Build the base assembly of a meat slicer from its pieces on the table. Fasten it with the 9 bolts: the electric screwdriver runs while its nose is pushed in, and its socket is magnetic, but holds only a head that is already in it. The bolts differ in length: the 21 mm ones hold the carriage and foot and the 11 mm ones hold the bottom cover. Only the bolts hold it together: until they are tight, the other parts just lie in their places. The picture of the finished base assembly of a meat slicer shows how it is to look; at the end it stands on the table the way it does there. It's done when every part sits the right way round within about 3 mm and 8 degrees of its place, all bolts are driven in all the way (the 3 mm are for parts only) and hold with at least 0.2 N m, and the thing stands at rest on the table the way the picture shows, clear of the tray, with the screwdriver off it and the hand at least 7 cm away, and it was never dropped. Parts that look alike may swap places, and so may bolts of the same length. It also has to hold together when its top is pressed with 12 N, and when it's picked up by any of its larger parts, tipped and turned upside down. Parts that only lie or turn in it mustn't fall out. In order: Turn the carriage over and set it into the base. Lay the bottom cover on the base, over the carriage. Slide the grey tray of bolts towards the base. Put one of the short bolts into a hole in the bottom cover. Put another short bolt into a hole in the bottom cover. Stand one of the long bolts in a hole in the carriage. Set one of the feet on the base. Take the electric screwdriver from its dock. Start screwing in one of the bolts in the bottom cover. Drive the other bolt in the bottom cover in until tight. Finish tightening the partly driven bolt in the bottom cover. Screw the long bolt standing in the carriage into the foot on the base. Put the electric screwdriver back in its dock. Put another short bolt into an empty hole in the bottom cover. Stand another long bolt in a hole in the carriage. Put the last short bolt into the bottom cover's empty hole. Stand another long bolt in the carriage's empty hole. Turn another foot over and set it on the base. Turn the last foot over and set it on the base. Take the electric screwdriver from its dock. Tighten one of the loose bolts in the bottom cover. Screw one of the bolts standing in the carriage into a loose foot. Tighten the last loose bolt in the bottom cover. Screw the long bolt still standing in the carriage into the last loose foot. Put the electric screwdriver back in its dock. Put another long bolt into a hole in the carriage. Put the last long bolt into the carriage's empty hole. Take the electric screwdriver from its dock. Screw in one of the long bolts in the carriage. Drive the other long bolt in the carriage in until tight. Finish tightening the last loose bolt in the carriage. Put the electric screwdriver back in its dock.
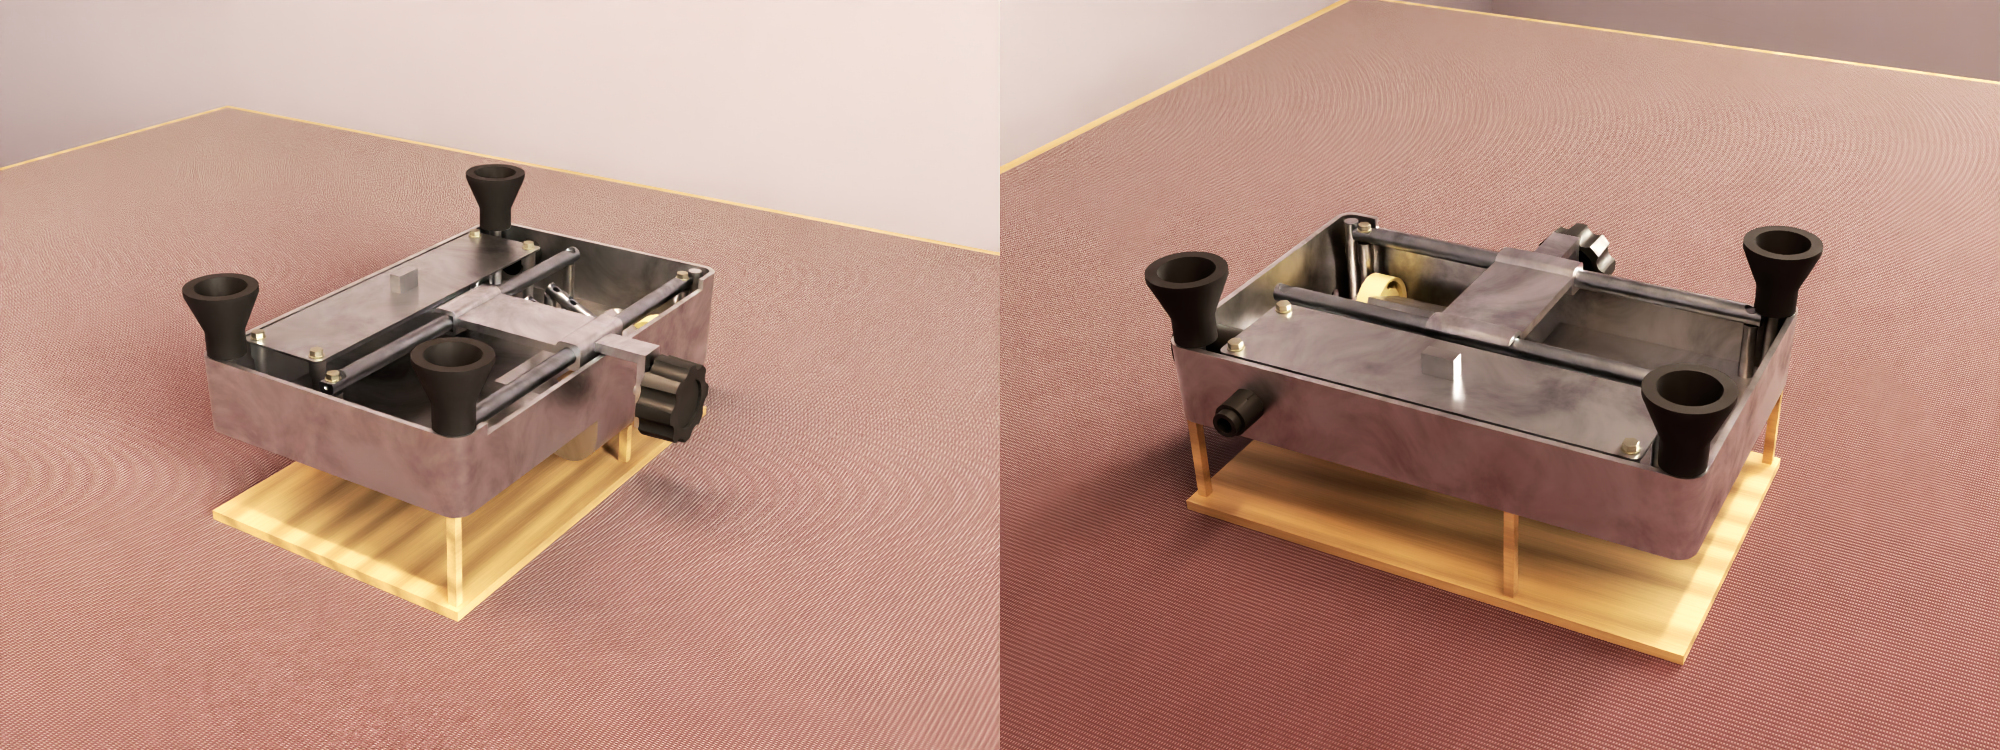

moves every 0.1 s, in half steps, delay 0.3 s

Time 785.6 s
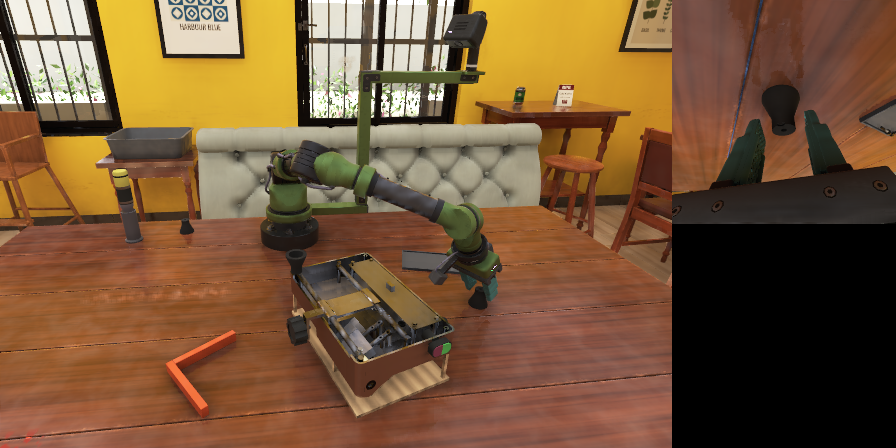C524 R582623437539587530439500580042e488554446

hold
R500498500500500500497
hold
R500500500
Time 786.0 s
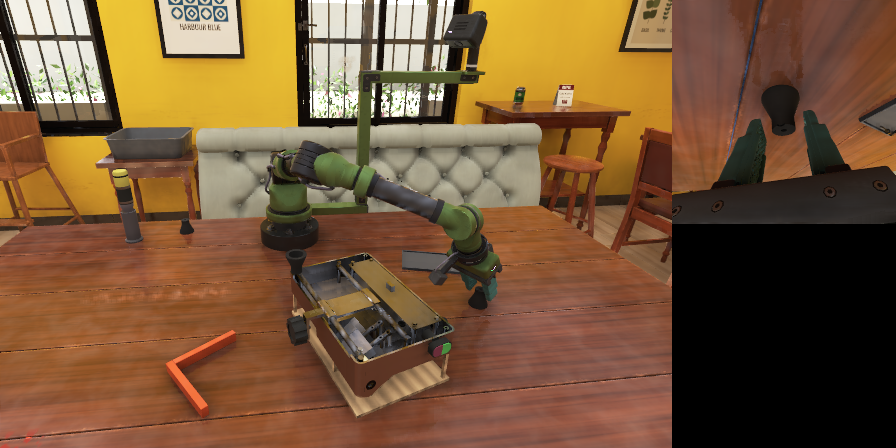C524 R582623437539587531439499580040e488554446

R500500500500500500496
hold
R500500500500500500497
hold
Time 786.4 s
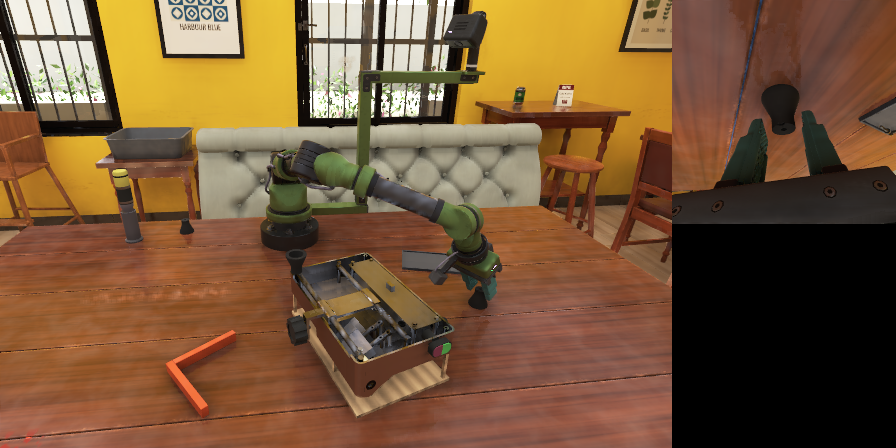C524 R582623437539587531439499580036e488554446

R500500500500500500497
hold
R500500500500500500497
hold
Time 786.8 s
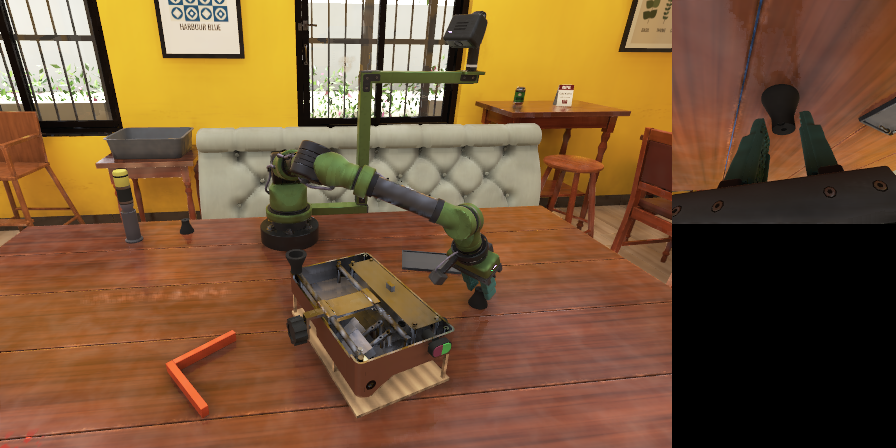C524 R582623437539587531439499579030e488554446

R500500500500500500497
hold
R500500500500500500497
hold
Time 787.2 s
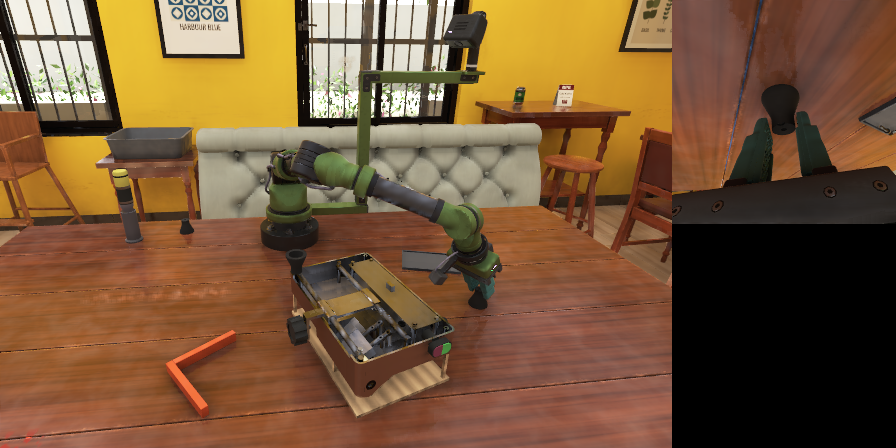C524 R582623437539587531439499579024e488554446

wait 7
R500500500498500502500
R500496498493500507500
R500494500487500517500
R500494500477500529500
